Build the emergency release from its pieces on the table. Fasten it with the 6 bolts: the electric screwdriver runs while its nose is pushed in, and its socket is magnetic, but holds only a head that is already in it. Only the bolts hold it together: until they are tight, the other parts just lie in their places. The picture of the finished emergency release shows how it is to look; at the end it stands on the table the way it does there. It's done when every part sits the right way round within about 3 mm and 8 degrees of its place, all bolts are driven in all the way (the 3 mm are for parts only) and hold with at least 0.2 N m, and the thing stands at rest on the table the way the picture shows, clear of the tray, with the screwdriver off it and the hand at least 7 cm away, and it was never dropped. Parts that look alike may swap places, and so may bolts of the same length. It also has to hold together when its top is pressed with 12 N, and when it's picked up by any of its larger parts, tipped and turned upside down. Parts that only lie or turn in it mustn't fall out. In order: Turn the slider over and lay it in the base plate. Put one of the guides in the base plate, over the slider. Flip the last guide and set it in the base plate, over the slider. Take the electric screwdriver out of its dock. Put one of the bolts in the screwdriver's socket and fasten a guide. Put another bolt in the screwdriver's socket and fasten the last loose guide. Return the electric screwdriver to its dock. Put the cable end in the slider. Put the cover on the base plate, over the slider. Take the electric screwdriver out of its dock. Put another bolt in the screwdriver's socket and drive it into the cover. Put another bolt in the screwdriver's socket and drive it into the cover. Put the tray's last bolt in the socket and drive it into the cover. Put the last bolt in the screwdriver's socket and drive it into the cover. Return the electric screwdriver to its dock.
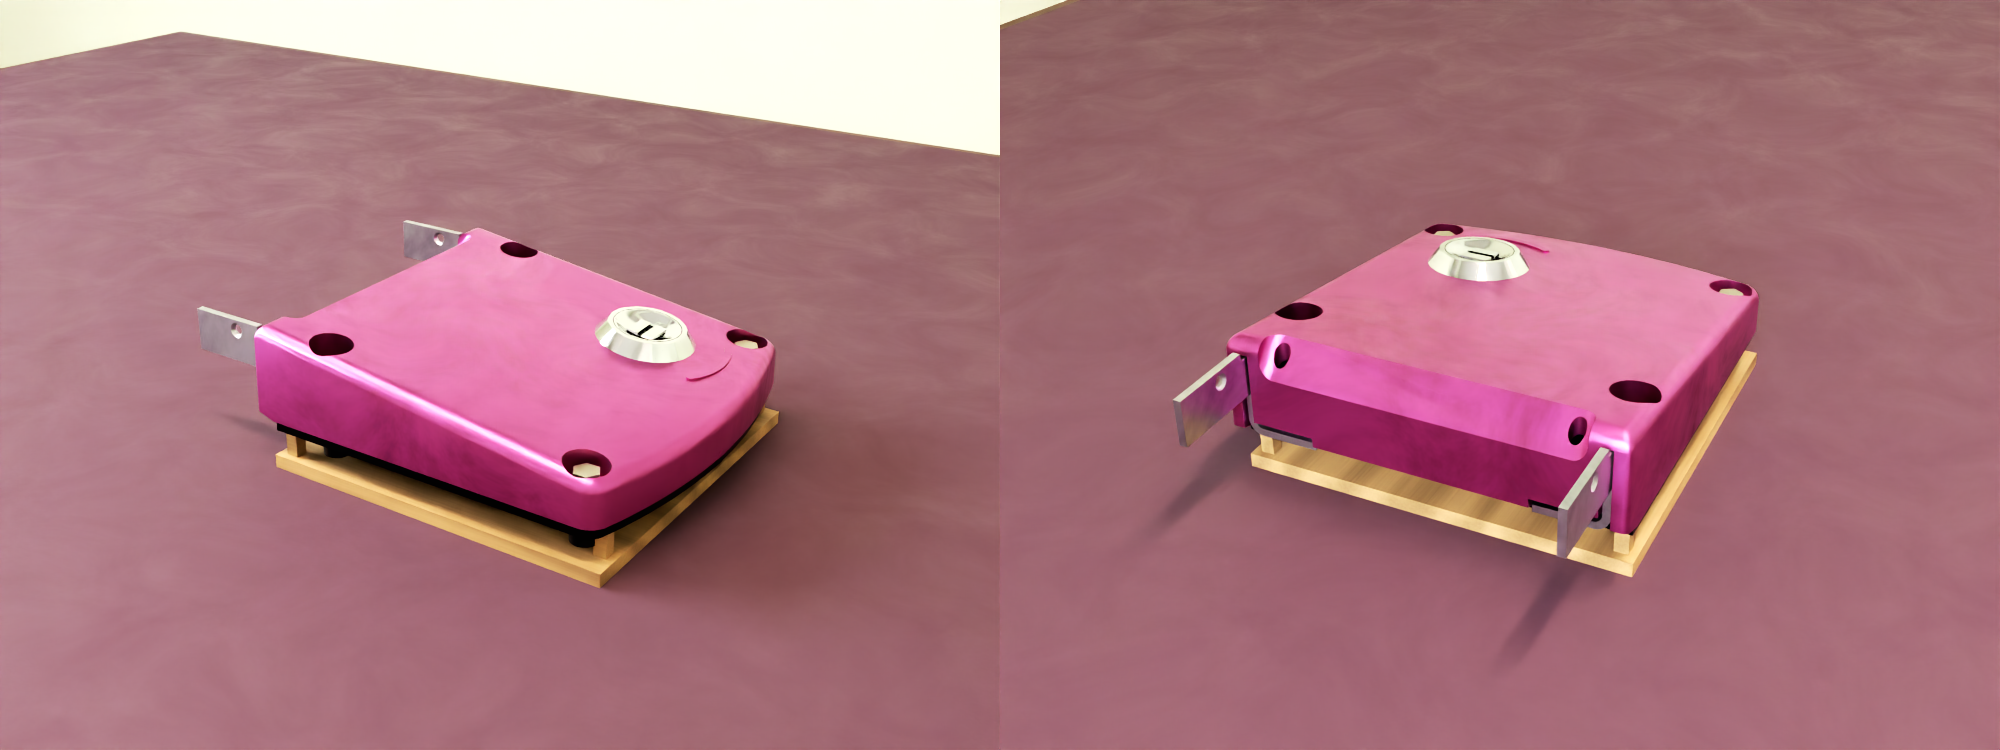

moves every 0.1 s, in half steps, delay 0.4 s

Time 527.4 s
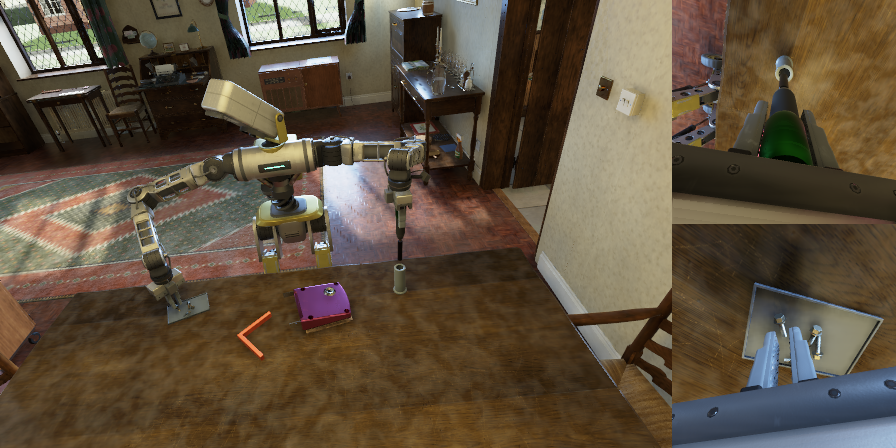C535 R328741490500600500563500577013e301661552 L533674495500600500510500400035e554644559

R500512500
R500508500
hold
hold
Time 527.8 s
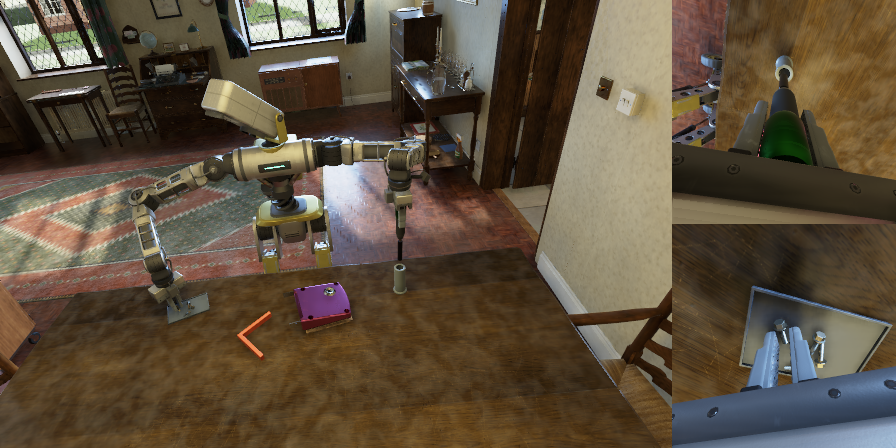C535 R328745490500600500563500577013e302663552 L533674495500600500510500400035e554644559

R499500498
hold
R500500500500500500487
hold
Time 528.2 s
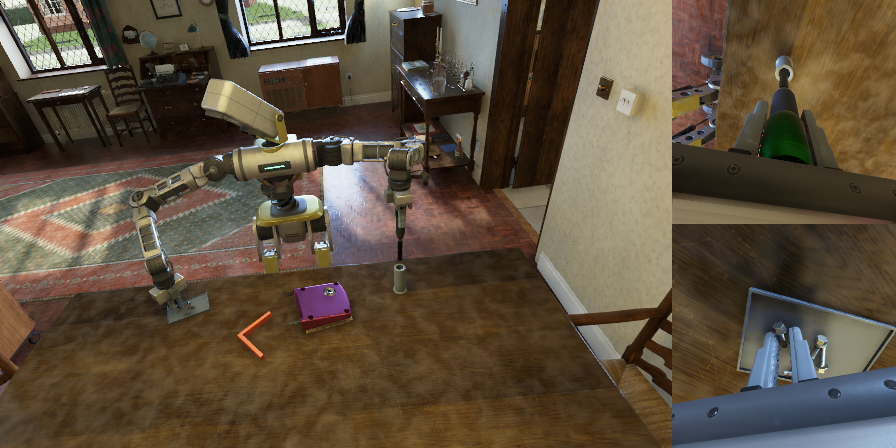C535 R328747490500600500563500577013e302665552 L533674495500600500510500400035e554644559

hold
hold
hold
hold
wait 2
